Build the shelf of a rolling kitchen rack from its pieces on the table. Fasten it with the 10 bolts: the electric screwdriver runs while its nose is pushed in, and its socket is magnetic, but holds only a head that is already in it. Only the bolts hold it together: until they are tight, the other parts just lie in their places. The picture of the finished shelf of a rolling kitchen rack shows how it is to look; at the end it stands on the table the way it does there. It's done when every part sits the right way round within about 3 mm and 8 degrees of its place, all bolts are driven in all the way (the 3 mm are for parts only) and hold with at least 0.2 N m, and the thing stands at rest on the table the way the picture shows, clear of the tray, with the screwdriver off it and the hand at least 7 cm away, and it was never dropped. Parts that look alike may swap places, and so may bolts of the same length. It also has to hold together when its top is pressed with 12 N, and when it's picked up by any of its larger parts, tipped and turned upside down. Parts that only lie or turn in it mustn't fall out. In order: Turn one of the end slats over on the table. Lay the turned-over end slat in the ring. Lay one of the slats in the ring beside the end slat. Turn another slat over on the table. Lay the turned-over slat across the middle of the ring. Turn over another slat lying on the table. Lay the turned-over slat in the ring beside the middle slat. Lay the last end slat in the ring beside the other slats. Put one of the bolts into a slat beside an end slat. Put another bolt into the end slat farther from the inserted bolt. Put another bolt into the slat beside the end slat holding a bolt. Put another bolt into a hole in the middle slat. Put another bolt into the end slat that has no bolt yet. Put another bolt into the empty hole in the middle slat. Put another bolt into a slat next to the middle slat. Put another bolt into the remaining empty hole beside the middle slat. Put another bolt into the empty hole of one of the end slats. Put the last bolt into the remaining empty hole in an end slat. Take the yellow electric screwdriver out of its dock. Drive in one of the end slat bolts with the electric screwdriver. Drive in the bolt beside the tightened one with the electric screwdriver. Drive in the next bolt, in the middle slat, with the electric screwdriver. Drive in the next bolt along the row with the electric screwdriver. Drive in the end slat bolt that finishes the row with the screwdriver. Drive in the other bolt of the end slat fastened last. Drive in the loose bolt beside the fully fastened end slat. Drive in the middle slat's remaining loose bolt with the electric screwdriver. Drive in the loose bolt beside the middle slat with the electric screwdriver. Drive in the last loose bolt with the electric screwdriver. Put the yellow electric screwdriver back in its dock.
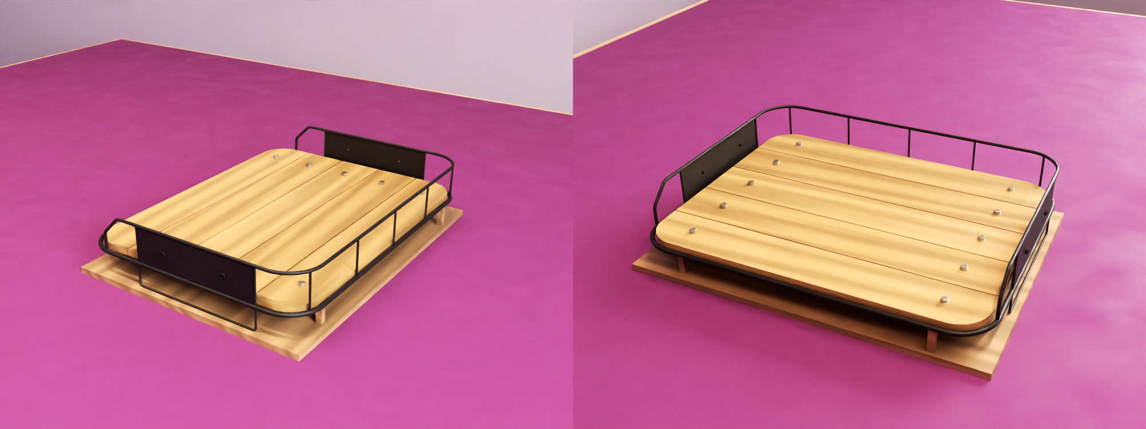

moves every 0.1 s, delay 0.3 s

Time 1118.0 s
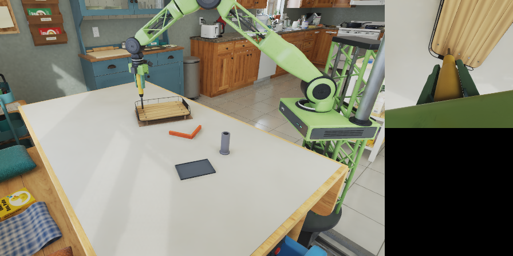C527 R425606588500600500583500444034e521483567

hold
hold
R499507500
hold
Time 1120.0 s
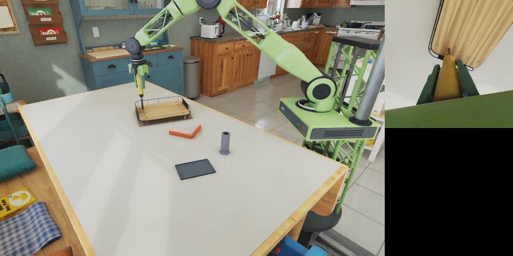C527 R425606588500600500583500444034e521484567

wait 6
R500508500
hold
R499507500
hold
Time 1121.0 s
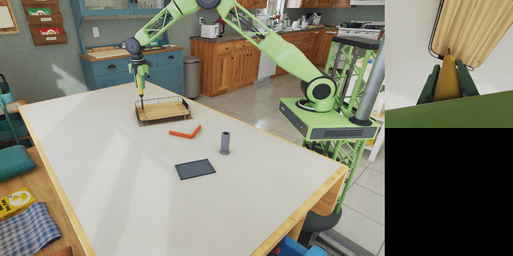C527 R425606588500600501583500444034e521484567

hold
hold
hold
hold
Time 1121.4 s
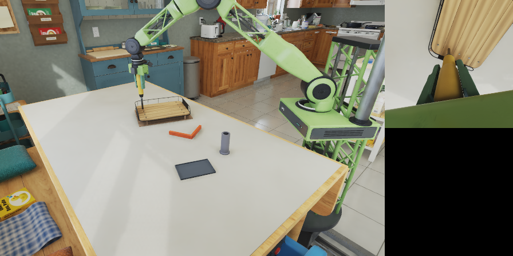C527 R425606588500600500583500444034e521484567

hold
hold
hold
hold
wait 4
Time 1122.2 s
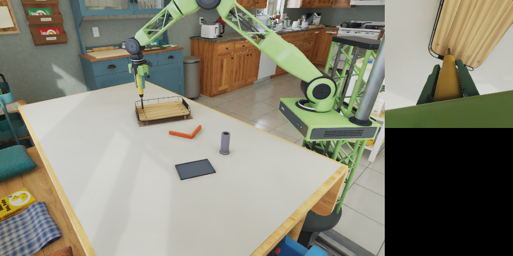C527 R425606588500600500583500444034e521484567

hold
hold
hold
hold
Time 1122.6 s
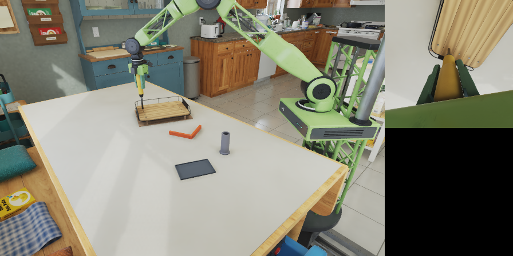C527 R425606588500600500583500444034e521484567

hold
hold
hold
hold
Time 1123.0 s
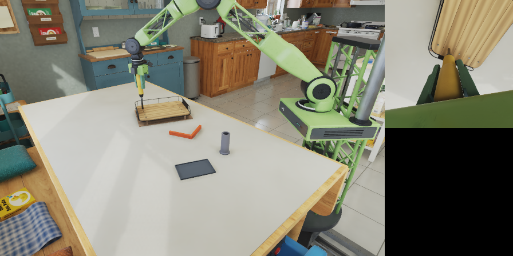C527 R425606588500600500583500444034e521484567

hold
hold
hold
hold
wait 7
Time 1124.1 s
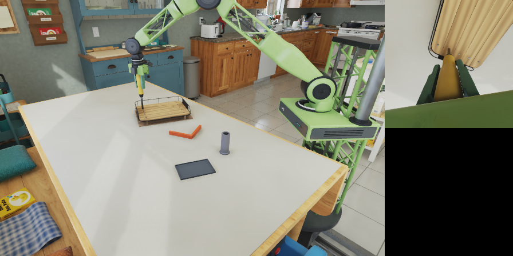C527 R425606588500600500583500444034e521484567

hold
hold
hold
R500506500
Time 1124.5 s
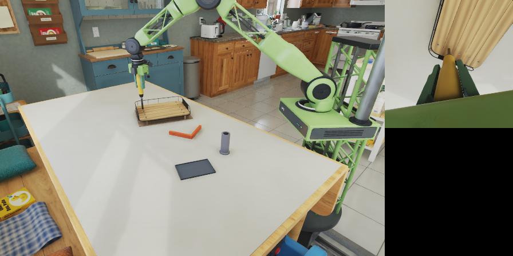C527 R425606588500600500583500444034e521484567

R500503500
R500499500
R500495500
R500492499
R500489498
R503487491
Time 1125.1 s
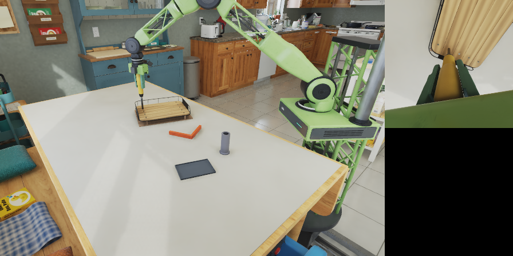C527 R425605588500600500583500444034e522483567

R506492483
R507497478
R506500478
R504502484
